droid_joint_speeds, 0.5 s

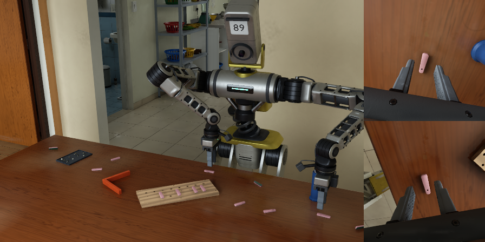R joints 110 11 -135 140 -110 49 36, 212 -87 52, 0 0 -100, 100 5 0, 35. L joints 102 78 -124 105 -94 68 -65, 375 404 53, 0 0 -100, -100 5 0, 36. Torso joints 373. Base. Camera 1764 563 829, -84 -43 -33, -45 89 -2

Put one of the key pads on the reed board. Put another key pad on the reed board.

[-0.22, 0.04, -0.03, -0.09, -0.18, 0.09, -0.01, 0.70, -0.11, -0.06, -0.04, -0.06, -0.03, -0.15, -0.02, 0.73, -0.001, 0.000, 0.000, 0.000]
